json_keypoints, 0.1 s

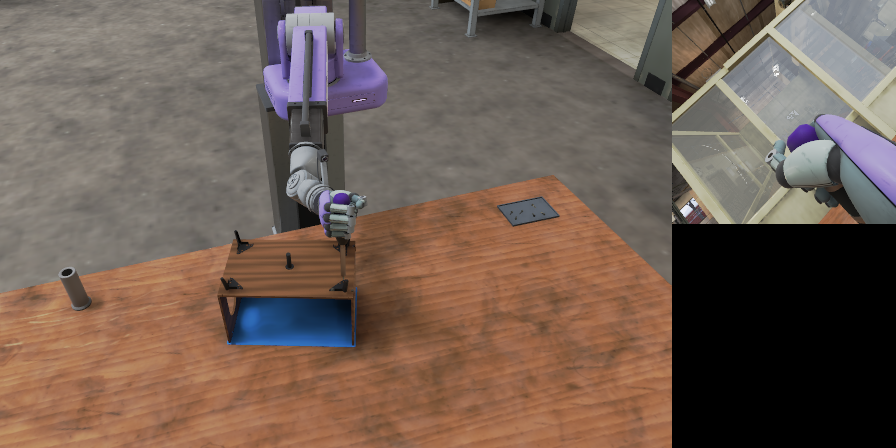R 798 -84 373, 65 75 11, 71 -66 27, 0, tips 36 65 102, 19 31 74, 6 29 74, -8 26 69, -20 27 69. Base. Camera 1567 -364 1031, -74 20 -64, 29 96 -3
{"arm": {"points": [719.2, -174.0, 359.5, 790.6, -77.6, 370.1, 804.7, -90.7, 375.4], "thumb": [36.1, 64.9, 102.1], "index": [19.0, 31.5, 73.5], "middle": [5.9, 29.2, 73.8], "ring": [-8.3, 25.7, 69.4], "little": [-20.3, 27.1, 69.4]}, "base": [0.0, 0.0, 0.000]}

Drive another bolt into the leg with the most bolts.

{"arm": {"points": [719.5, -174.3, 359.8, 790.9, -77.8, 369.7, 805.1, -90.9, 375.0], "thumb": [34.0, 68.7, 99.7], "index": [20.4, 30.5, 63.0], "middle": [5.9, 28.2, 72.8], "ring": [-9.2, 28.7, 53.4], "little": [-17.3, 27.1, 52.4]}}
